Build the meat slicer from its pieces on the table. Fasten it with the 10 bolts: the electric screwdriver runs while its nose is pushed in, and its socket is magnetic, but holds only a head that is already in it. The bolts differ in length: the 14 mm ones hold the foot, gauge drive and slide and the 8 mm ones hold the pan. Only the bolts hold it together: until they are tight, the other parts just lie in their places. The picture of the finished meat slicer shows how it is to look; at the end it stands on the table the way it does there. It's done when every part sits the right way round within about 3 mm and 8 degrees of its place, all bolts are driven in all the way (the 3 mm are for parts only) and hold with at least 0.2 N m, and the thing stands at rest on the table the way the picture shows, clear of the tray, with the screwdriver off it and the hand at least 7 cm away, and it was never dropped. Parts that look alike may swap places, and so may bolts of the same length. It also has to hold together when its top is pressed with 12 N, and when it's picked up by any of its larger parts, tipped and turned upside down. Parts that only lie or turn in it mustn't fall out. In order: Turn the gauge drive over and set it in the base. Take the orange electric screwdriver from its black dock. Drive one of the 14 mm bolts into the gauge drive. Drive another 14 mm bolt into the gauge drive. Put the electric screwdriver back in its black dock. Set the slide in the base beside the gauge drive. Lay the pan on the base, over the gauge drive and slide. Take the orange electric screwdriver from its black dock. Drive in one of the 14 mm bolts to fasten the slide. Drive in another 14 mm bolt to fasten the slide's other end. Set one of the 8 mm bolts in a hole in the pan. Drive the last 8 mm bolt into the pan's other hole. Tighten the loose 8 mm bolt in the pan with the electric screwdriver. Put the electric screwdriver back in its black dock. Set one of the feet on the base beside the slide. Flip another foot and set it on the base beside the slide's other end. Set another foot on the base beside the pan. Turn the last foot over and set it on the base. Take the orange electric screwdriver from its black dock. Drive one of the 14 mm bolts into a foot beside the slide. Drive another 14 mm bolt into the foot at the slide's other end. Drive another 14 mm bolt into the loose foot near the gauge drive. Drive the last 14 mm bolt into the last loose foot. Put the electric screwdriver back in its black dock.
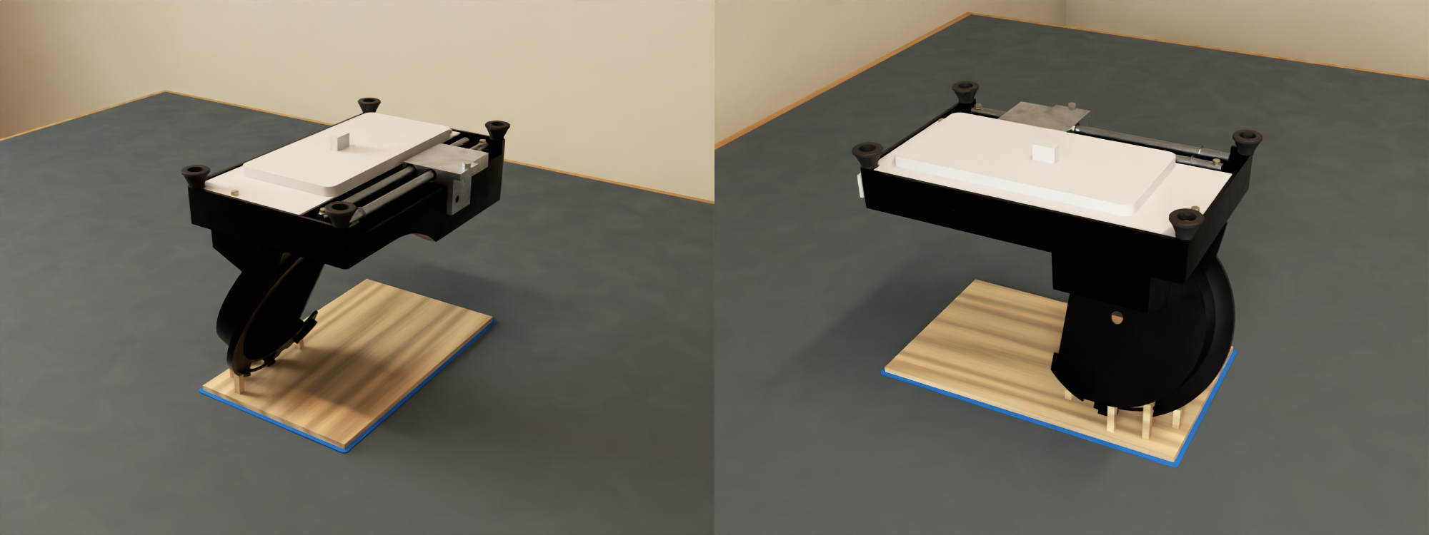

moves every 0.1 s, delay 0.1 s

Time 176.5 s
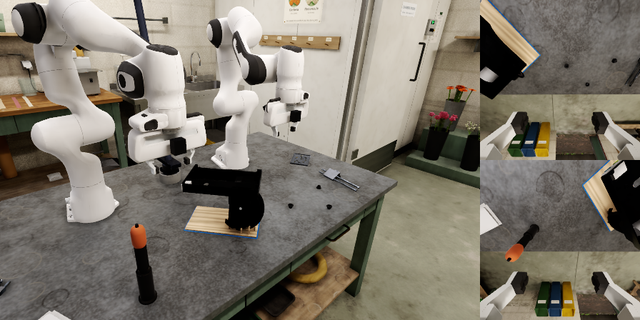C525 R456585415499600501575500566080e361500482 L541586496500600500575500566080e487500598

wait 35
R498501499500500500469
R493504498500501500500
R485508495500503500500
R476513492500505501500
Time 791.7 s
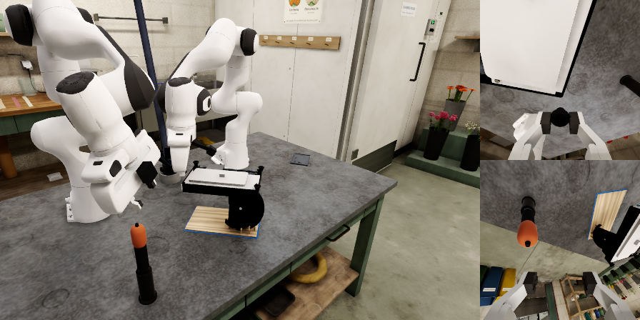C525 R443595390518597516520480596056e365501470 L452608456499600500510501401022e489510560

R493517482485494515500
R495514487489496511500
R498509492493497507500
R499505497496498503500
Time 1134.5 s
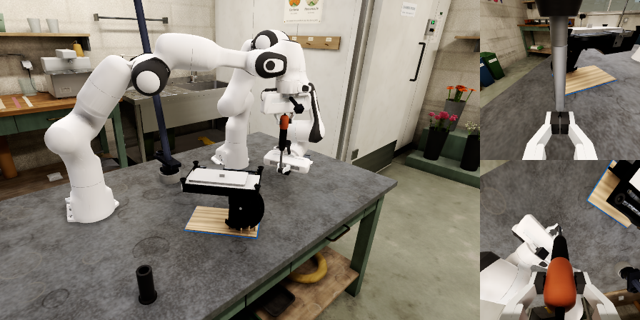C525 R542582514501600497406500466034e425534489 L542634514453515413412500548002e533512578

R500499501499512500500
R500499501500513500500
R500500501500513500500
R500500500500513500500
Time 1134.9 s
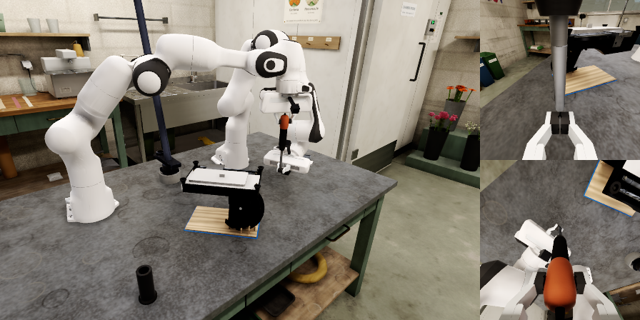C525 R542582514500600497401499484034e425535489 L542634514453515413412500548002e533512578

R500500501500513500500
R500500500500513499500
R500499501500513499500
R500498501500513500500
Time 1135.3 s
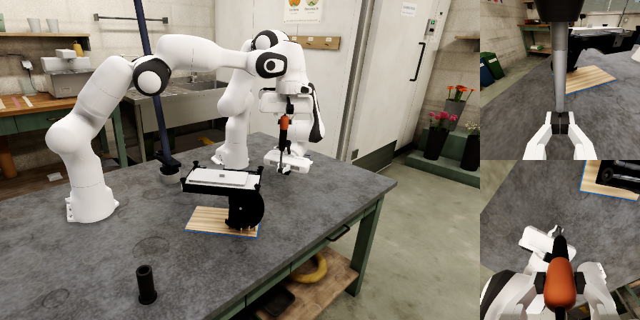C525 R542583514500600496400500504034e425535490 L542634514453515413412501548001e533512578

R500499501501513500500
R500498500501513500500
R500498500501513500500
R500499501501513500500
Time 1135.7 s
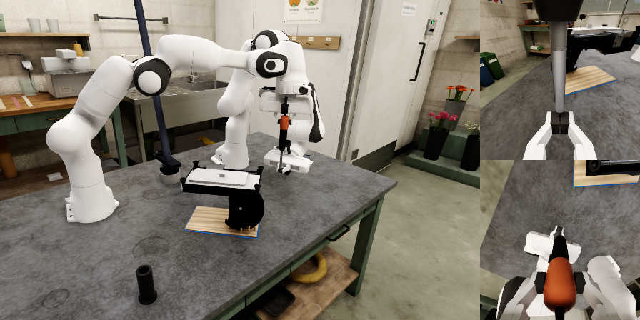C525 R542583514499600496403500524034e426536491 L542634514453515413412500548002e533512578

R500499500501514500500
R500499500501514500500
R500499500500513500500
R500499501500513500500
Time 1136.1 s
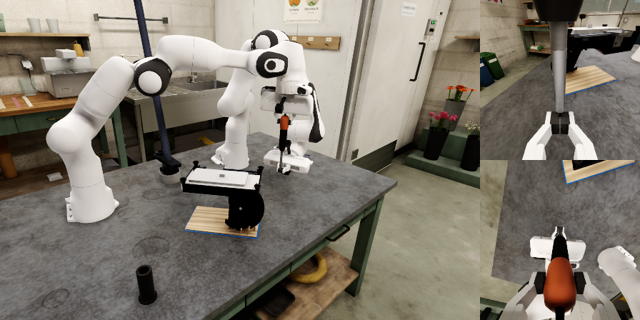C525 R542583514498600497410500543034e426536491 L542634514453515413412500548001e533512578

R500499501500513500500
R500498500501513500500
R500498500501513500500
R501499500501513500500
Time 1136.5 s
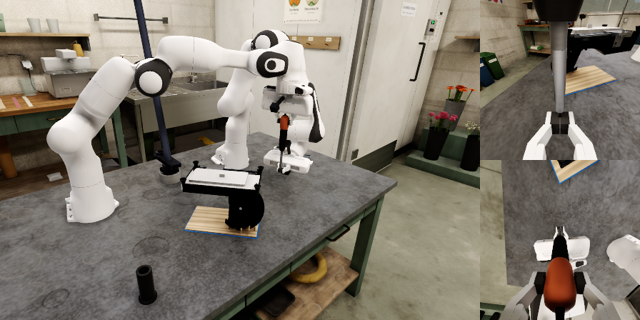C525 R542583514497600497420500560034e426537492 L542634514453515413412501548002e533512578

R501499500500513500500
R501499500500513500500
R500499500
R500499500501498499500
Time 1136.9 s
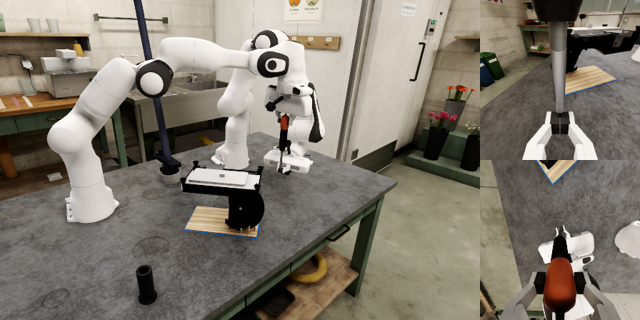C525 R542583514497600497431500573034e427538492 L542634514453515413412500548001e533512578

R499499500500493499500
R499499500500492500500
R500499500500495500500
hold
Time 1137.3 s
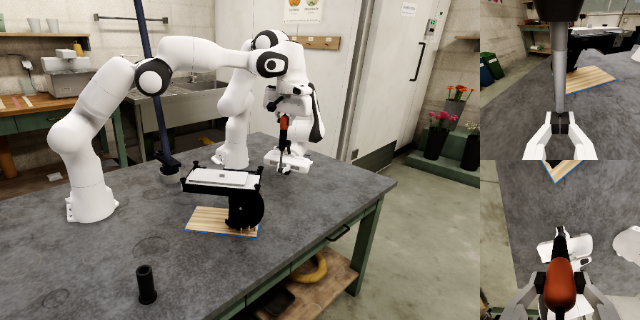C525 R542583515497600497425500566034e426537492 L542634514453515413412500548002e533512578

hold
R500498500
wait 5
R500498500
hold
hold
hold
hold
R500499500
R500500500
R500501500
L500500499500500500514
L500500499500500500508
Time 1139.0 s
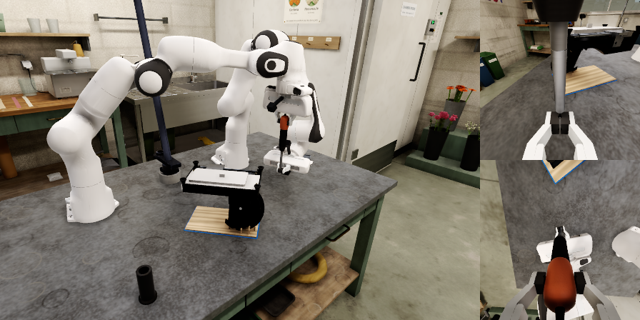C525 R542583514497600497425500566034e426537492 L542634514453515413412500548002e533512578

hold
hold
R500498500
hold
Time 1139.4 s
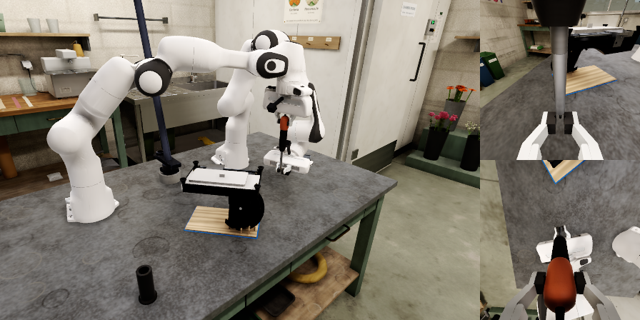C525 R542583515497600497425500566034e426537492 L542634514453515413412500548010e533512578

hold
R500498500
R501496500
R501495501 L501500501
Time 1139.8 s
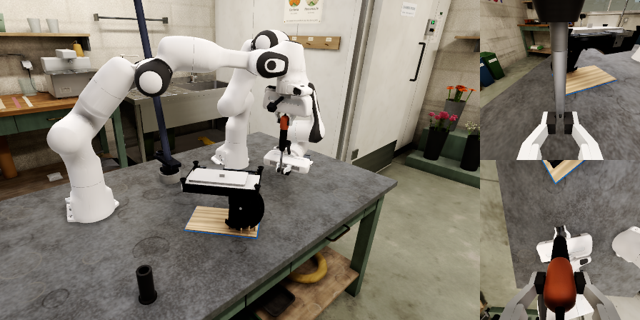C525 R542582514497600497425500566034e426537492 L542634514453515413412500548010e533512578

R500494501 L502500504
R499490501 L504500509
R499487500 L507500515
R500488500 L508499518
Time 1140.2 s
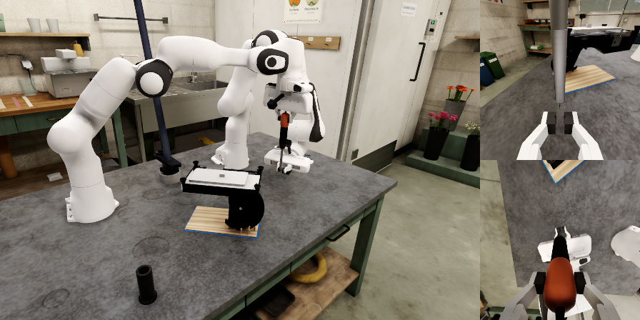C525 R542579515497600497425500566034e427538492 L544634517453515413412500548010e533512579

R500491500 L507499516
R500495500 L504500509
hold
L500500500
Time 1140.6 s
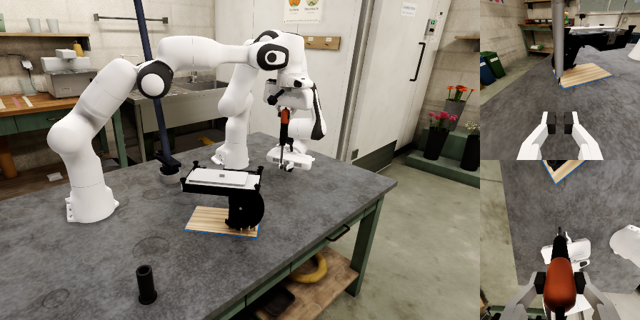C525 R542577515497600497425500566034e427539492 L546634522453515413412500548010e534512581

hold
hold
R500499500 L500500500
hold
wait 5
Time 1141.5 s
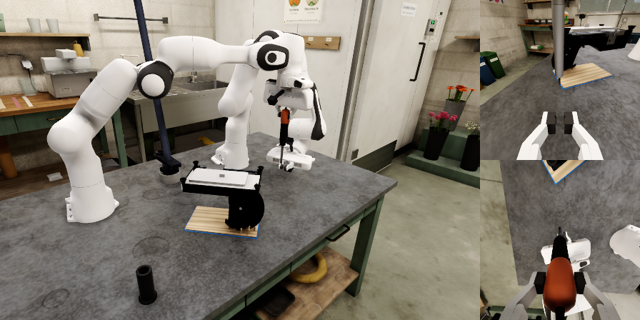C525 R542577515497600497425500566034e427539492 L546634522453515413412500548010e534512581

hold
hold
hold
hold
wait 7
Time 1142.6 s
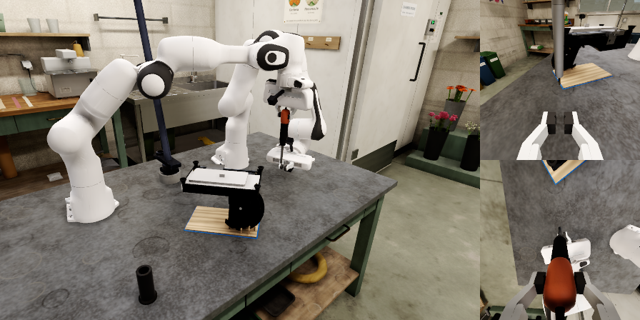C525 R542577515497600497425500566034e427539492 L546634522453515413412500548010e534512581

hold
hold
hold
hold
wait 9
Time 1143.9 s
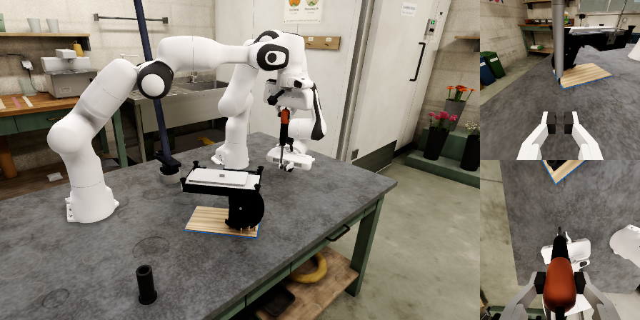C525 R542577515497600497425500566034e427539492 L546634522453515413412500548010e534512581

hold
hold
hold
hold
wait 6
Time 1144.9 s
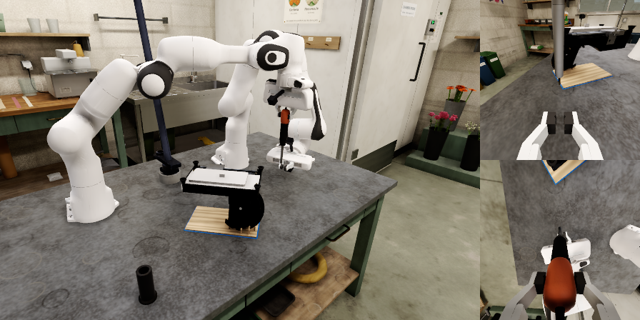C525 R542577515497600497425500566034e427539492 L546634522453515413412500548010e534512581

hold
hold
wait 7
R498497498500499500500 L501500502499501499500
R494494495500496500500 L502500506499504497500
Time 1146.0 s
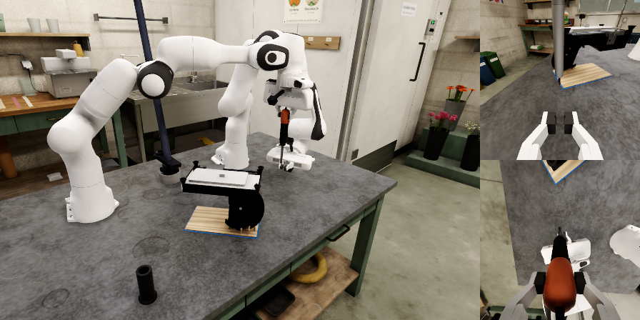C525 R542577515497600497425500566034e427538492 L546634522453515413412501548010e534512581

R487489490500492500500 L503502512498508493500
R479485484500487500500e473463492 L504503517496512490500
R472481479500483500500 L505506521494516487500
R468479475500480500500 L506507524493520485500
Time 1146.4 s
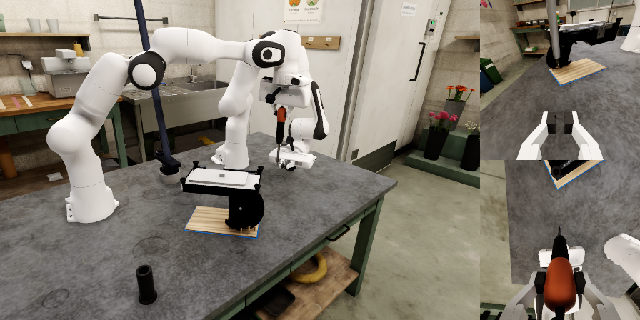C525 R535573510498600497415500553034e417525489 L548635527443517419420513559010e537514582

R467479473499480500500 L507507527494521484500e511507505
R466482475500480501500 L508506528494521484500
R465484475500481501500 L507505527493521484500
R463484473500481501500 L507506525493521484500
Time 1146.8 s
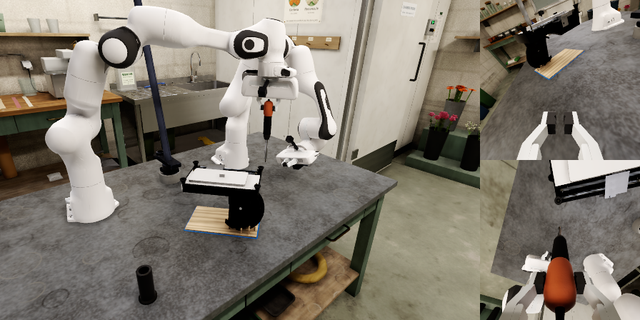C525 R521565500499600496403500525034e400511484 L551638538426524437447536576010e541516583

R462483474500482500500 L507507524494521484500
R461484473500484501500 L507508524494521484500
R461486470500485501500 L506507525494521483500
R461487469500486501500 L506507526494521483500
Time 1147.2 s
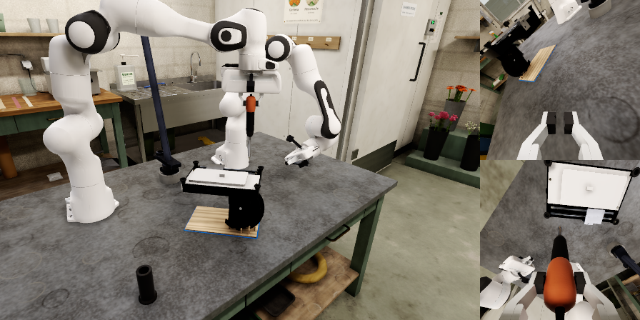C525 R504559489500600496400500499034e382503481 L555640549417536458482554582010e541516584

R461488470500488500500 L506506526494521483500
R462489473500489501500 L506506526494521484500
R461490473500490501500 L507506525494521484500
R460491472500491501500 L508507525494521483500
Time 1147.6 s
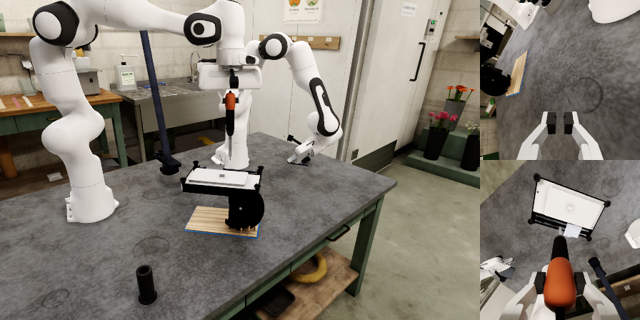C525 R487555478500600496402500480034e364500480 L558643560418552478520563575010e537514584

R460493471500493500500 L508507526494521483500
R460497470500494500500 L508506526494520483500
R461501470500495500500e462504494 L507505526494520484500
R463502471500495500500 L507505525494521483500
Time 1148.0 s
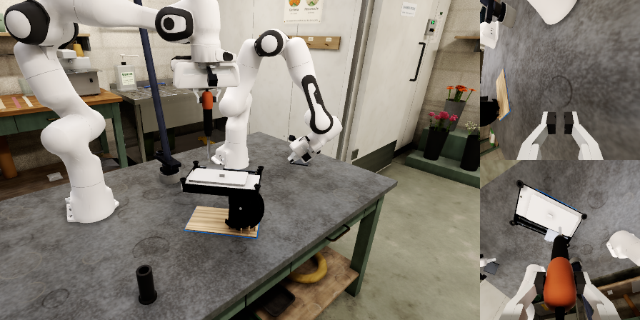C525 R469553466501600497405500469034e347501480 L562646570428569495555561557010e532510587

R467504475500496501500 L507506525494521483500
R474506481500497501500 L508507525493521482500
R482507487 L508508526493520483500
R490505493 L508507525494520483500
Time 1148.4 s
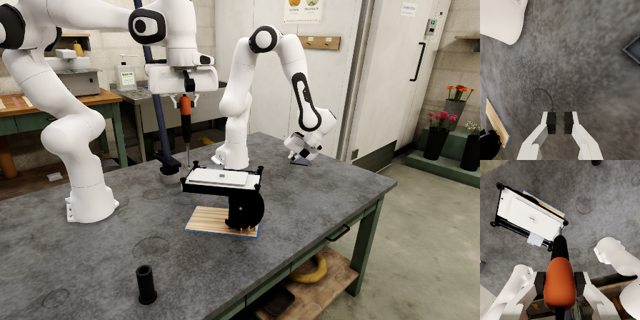C525 R455556457501600497407500464034e336503479 L566648581446584505582550529010e525506590

R496503497 L508506524494520483500
L509506524494520483500
L509506525494520483500
L509506526494520482500
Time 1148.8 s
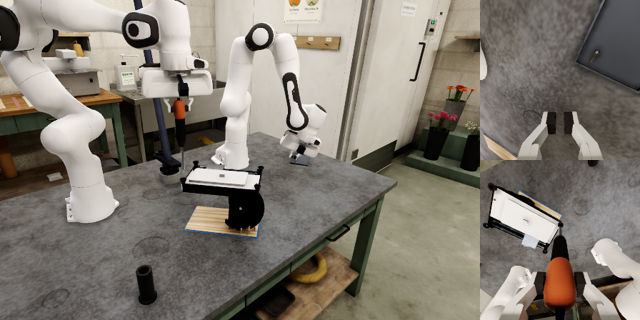C525 R454557456501600497407500464034e335503479 L570651591469595508595531498010e521505595

L508506524494520483500
L506506522494518485500
L505505518495514488500
L504504513497510491500
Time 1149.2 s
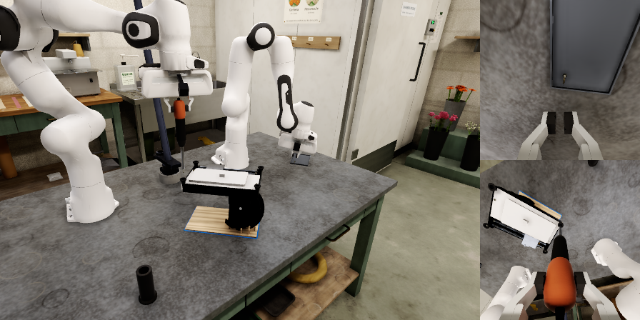C525 R454557456501600497407500464034e335503479 L574653601493600503595508468010e523505598

L503502507499505495500
L500501503500502498500
hold
hold
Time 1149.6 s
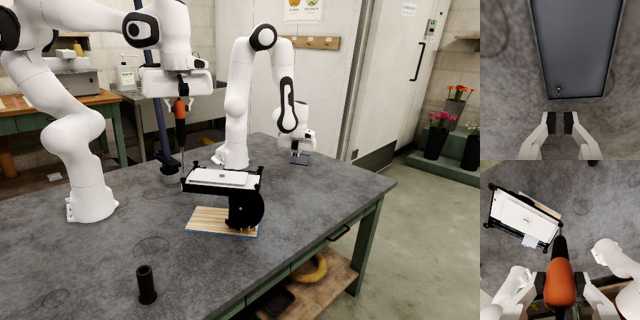C525 R454557456501600497407500464034e335503479 L575654603500600500592501461010e524505599

hold
hold
hold
hold
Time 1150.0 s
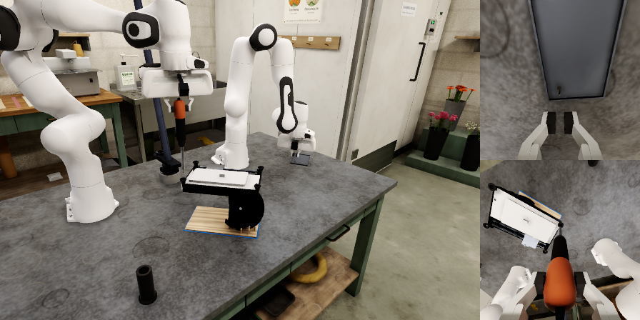C525 R454557456501600497407500464034e335503479 L575654603500600501592501461010e524506599

hold
hold
hold
hold
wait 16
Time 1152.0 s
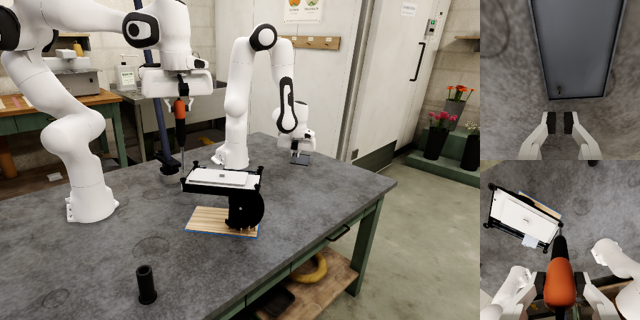C525 R454557456501600497407500464034e335503479 L575654603500600501592501461010e524506599

hold
R500500500 L501501501
R499502500 L501504503500503500500
R499505500 L502508507499506500500
R499510500 L503513510499509500500
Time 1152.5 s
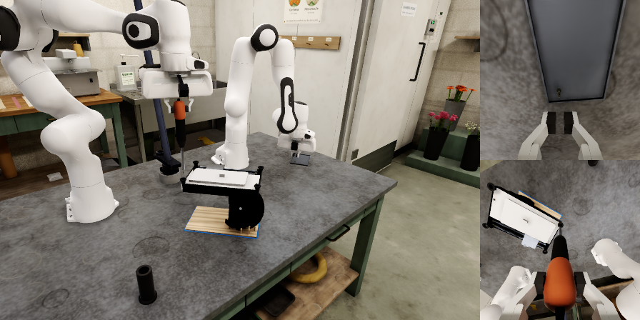C525 R454558456501600497407500464034e335503479 L575655605500600500590500457010e527507600

R499514500 L504517511499510500500
R500513500 L503516508500507500500
R500509499 L500512504
R500504499 L500508501
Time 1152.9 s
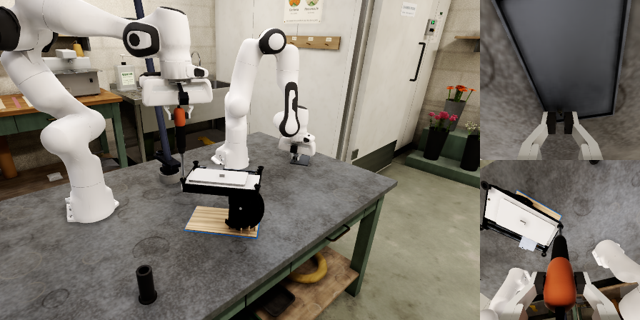C525 R453564456501600497407500464034e335503479 L577662608499600500586501449010e535511603

R499502499 L499506500500500500500
R499501500 L500504500
R499502500 L501502501
R500502501
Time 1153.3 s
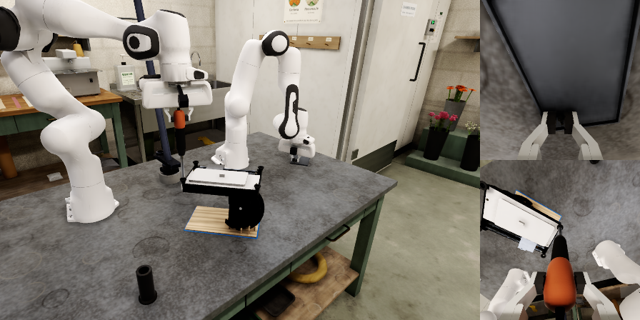C525 R453565456501600497407500464034e335503479 L577664608499600500586501448010e538512603

R501501501
hold
R500499500
hold
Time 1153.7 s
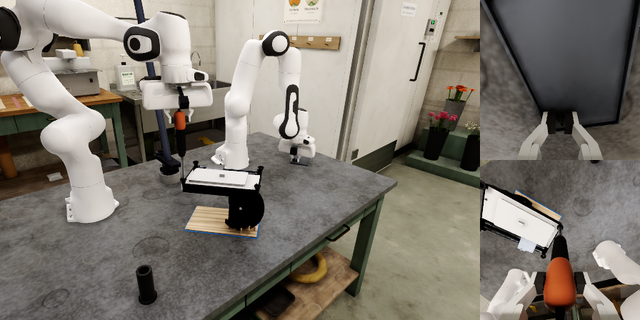C525 R453566456501600497407500464034e335503479 L577664608499600500586501449010e538512603

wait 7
R500500499
hold
R499501500
hold
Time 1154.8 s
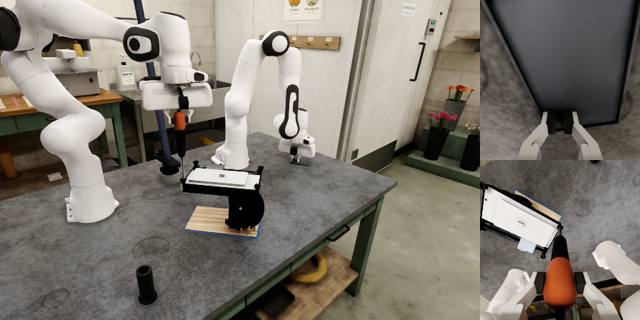C525 R453566456501600497407500464034e335503479 L577664608499600500586501449010e538512603

R499501500
hold
R500501500
hold
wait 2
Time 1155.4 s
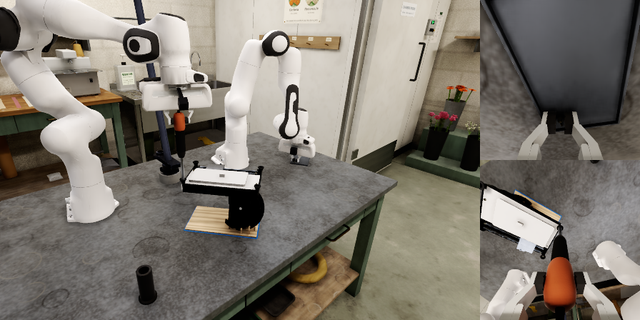C525 R453566456501600497407500464034e335503479 L577664608499600500586501449010e538512603

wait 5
L500501500500500500490
R500501500
R500502500 L500500500
R500503499
R500504499
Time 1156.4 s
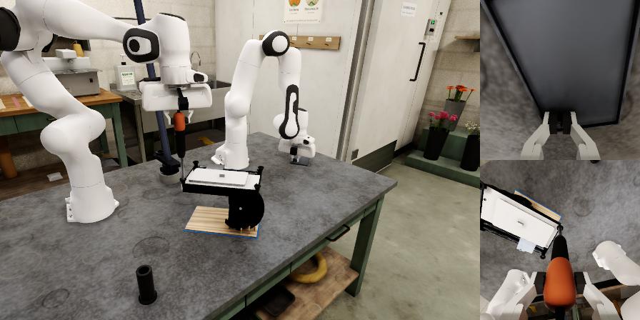C525 R453567456501600497407500464034e335503479 L577664608499600500586501449006e538513604

R500504499
R500504499
hold
R500504500
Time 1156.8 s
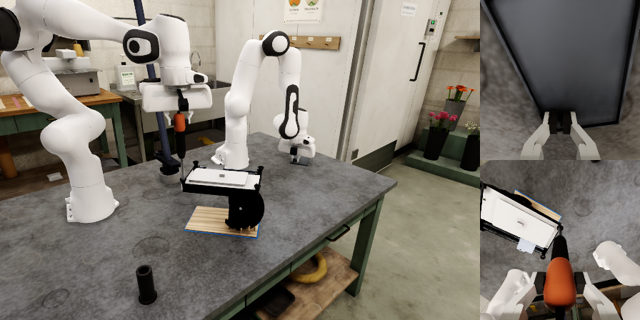C525 R453567455501600497407500464034e335503479 L577664608499600500586501449006e538513604

hold
hold
R499503501
hold
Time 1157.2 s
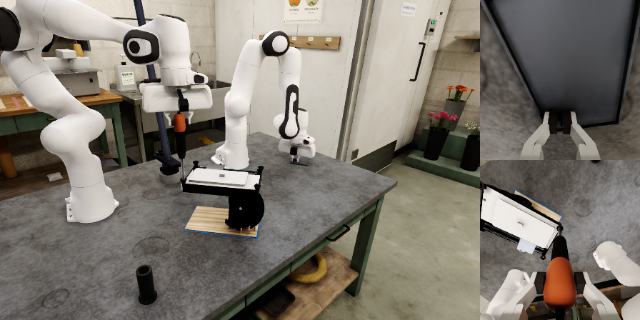C525 R453567456501600497407500464034e335503479 L577664608499600500586501449006e538513604

hold
hold
hold
hold
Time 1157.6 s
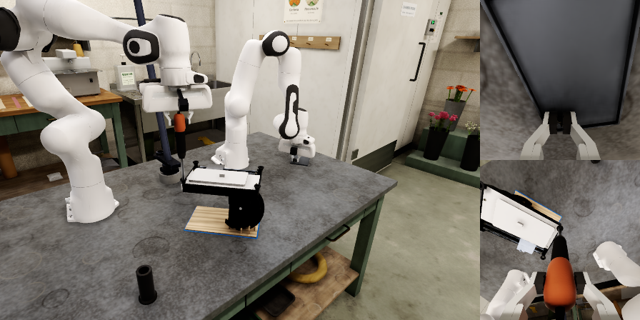C525 R453567456501600497407500464034e335503479 L577664608499600500586501449006e538513604

hold
hold
hold
R499503499
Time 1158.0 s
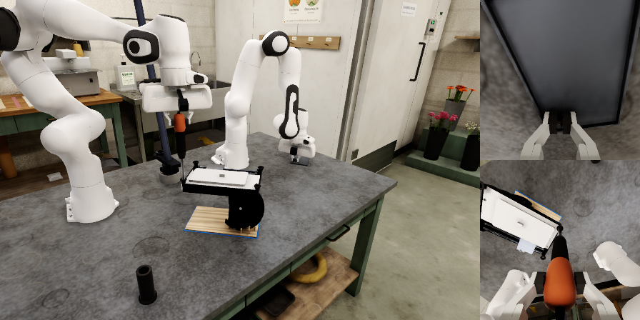C525 R453567456501600497407500464034e335503479 L577664608499600500586501449006e538513604

hold
R499504499
hold
hold
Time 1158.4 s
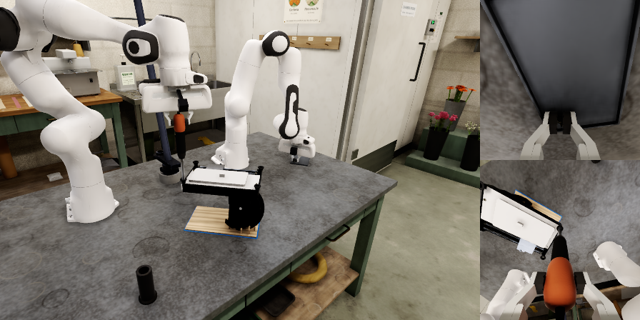C525 R453568456501600497407500464034e335504479 L577664608499600500586501449006e538513604

R500503500
hold
hold
hold
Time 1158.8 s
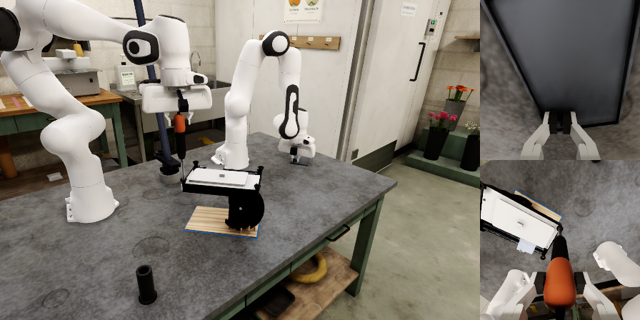C525 R453568456501600497407500464034e335503479 L577664608499600500586501449006e538513604

hold
hold
R500504500
hold
